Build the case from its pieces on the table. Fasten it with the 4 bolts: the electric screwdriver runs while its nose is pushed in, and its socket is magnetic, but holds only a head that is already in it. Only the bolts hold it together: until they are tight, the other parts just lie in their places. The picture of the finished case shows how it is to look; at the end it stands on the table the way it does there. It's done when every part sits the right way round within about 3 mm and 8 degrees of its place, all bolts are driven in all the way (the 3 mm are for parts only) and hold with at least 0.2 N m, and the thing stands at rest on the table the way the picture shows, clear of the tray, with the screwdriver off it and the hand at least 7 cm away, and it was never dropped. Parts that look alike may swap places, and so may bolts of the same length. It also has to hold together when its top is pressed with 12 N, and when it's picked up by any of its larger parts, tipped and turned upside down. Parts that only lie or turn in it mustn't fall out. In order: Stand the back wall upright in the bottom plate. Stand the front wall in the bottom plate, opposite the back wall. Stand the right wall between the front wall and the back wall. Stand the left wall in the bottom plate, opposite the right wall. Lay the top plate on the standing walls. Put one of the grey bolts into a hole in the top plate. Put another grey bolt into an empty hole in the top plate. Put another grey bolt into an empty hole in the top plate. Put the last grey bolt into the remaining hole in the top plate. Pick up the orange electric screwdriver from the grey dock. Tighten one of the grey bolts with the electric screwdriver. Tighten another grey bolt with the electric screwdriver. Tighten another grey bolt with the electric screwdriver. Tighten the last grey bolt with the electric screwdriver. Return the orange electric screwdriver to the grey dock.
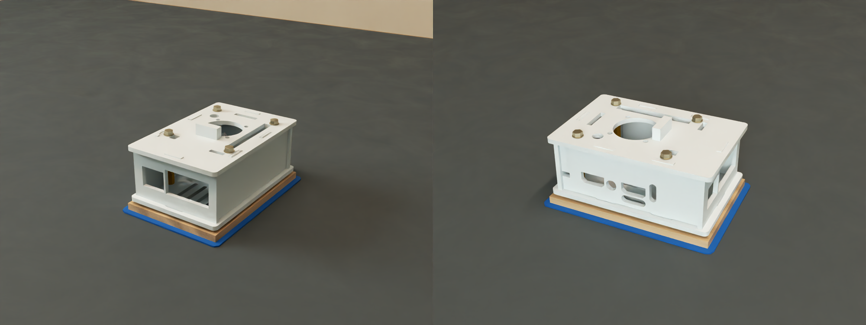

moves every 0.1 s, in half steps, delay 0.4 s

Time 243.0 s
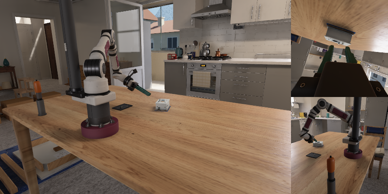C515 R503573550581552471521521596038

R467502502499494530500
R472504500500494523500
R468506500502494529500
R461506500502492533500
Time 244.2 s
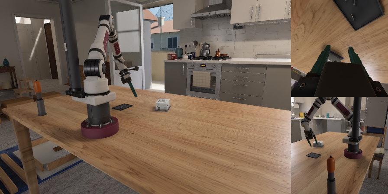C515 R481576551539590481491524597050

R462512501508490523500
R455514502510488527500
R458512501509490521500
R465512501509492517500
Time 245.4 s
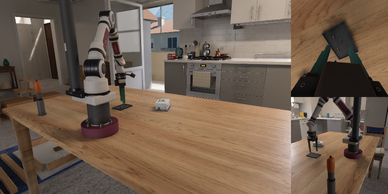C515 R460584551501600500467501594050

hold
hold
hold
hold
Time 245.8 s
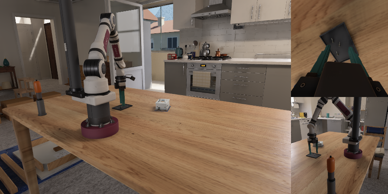C515 R459588552500600500466500594050

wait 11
R500500500500500500463
hold
hold
hold
hold
hold
hold
R500504500
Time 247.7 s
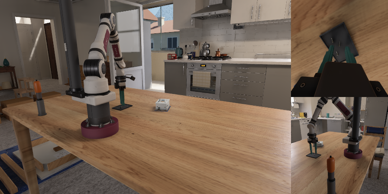C515 R459588552500600500466500594023

R500512500500498500500
R500516500
R501516498500498500500
R501514498
R500512500
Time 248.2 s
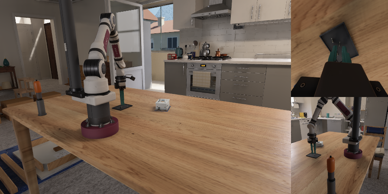C515 R459588552500600500466500594013

R500508500
hold
hold
R500502500500500500488
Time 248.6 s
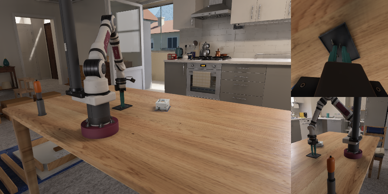C515 R459592551500600500465500594013

hold
hold
hold
hold
hold
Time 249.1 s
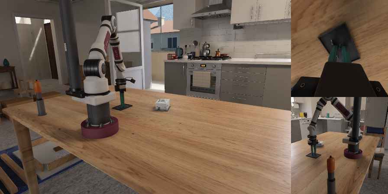C515 R459592551500600500465500594013

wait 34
R500500500
R500490500
R501478498
R503466499
R508460498497502498500
R516462496496508495500
R524470495495512493500
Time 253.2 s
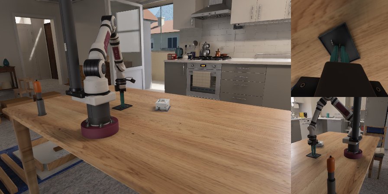C515 R459591551500600500465500594006

R524480495495512493500
R525486493493510492500
R536486491494514487500
R544484488493518484500
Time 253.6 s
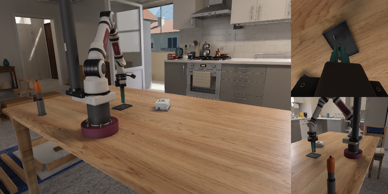C515 R461584551502600499467501594006

R539484488493518484500
R533488491493514484500
R529490494495514485500
R532488493494514483500
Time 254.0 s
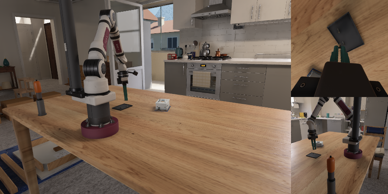C515 R467580549508600495476507597006

R538486490493516480500
R541486489494518478500
R534490490495516481500
R529492494496512484500
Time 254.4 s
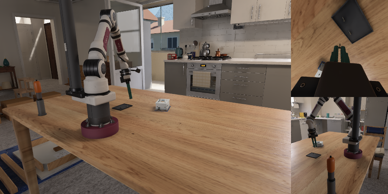C515 R475577547517598489489513598006

R537490492496514479500
R545488487494518474500
R538490490496516475500
R530494492498512480500
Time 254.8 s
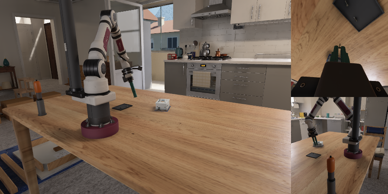C515 R482574545528594482503518598006

R531496490496512479500
R538494487496514475500
R540492486498514471500
R538494487499512474500
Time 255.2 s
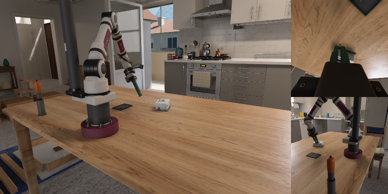C515 R490572543540588476517519597006

R531496490500510477500
R528496491499510478500
R535496488499512474500
R541496485500514468500
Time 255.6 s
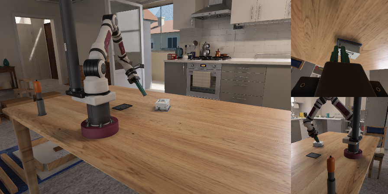C515 R498571541552580469529517594006

R537498489500510472500
R527500493500506479500
R524502491502506480500
R527508490502506480500
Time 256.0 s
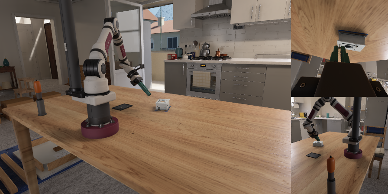C515 R505570538562570464539512591006

R525518489500504484500
R519524490501502491500
R514526492
R507522495
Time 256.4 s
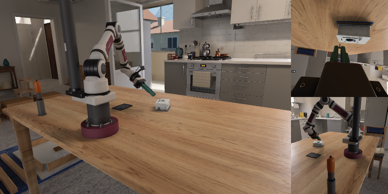C515 R511570536570559460547504588006

R504514498500500500500
hold
R500500500
hold
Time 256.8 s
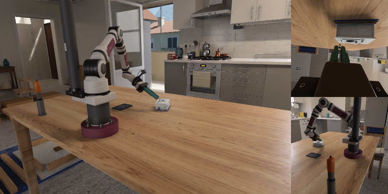C515 R516575534574553459549500587006

hold
hold
hold
hold
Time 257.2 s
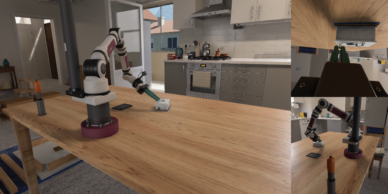C515 R516577534574553459549500587006

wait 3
R500502500
R499506502
R501510503
R501508503
R500504500
R499502497
R501502498
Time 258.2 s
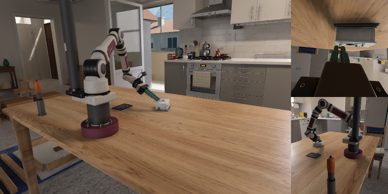C515 R516578534574553459549500587006

R503504499
R504504500
R504504498
R503504495
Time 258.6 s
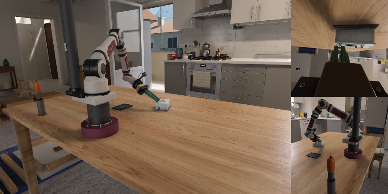C515 R516578534574553459549500587006

R504504498
hold
R503502499
R501500498498500496500
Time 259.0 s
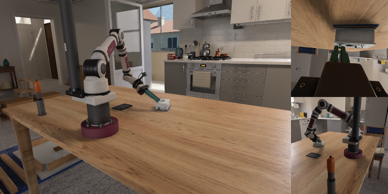C515 R517578534574553459549500587006

R500500500493500484500
R497500501487500474500
R496500502485500470500
R496500502484500472500
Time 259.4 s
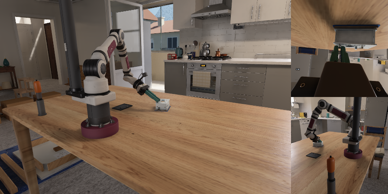C515 R517579534574553459549500587006

R496500502486500473500
R496500502488500477500
R496502502492498486500
hold
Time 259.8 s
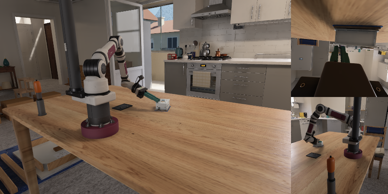C515 R517579534581535454549500587006

R500502500
hold
hold
hold
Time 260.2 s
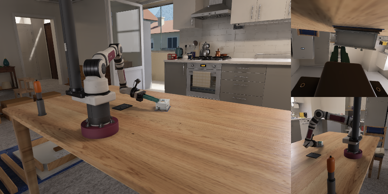C515 R516579534586520452549500587006

hold
hold
R500500500500500500515
R500500500500500500505
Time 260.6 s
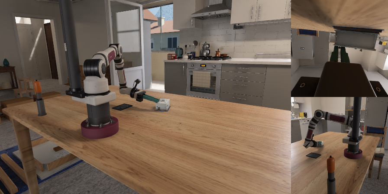C515 R516579534586521452549500587006

hold
hold
hold
hold
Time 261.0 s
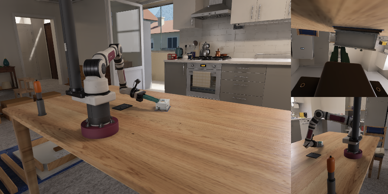C515 R516579534586521452549500587007

hold
hold
hold
hold
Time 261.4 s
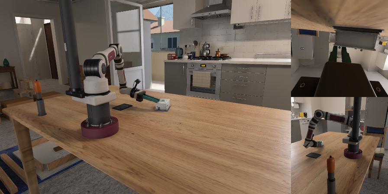C515 R516579534586521452549500587011

hold
hold
hold
hold
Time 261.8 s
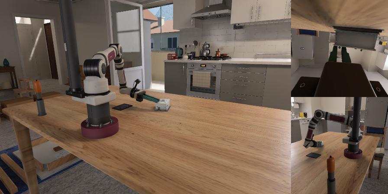C515 R516579534586521452549500587011

hold
hold
hold
hold
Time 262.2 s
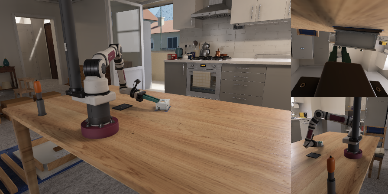C515 R516579534586521452549500587011

hold
hold
hold
hold
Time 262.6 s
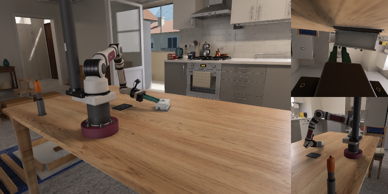C515 R516579534586521452549500587011

hold
hold
hold
hold
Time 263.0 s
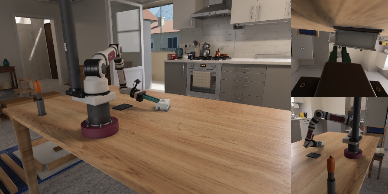C515 R516579534586521452549500587011

hold
hold
hold
hold
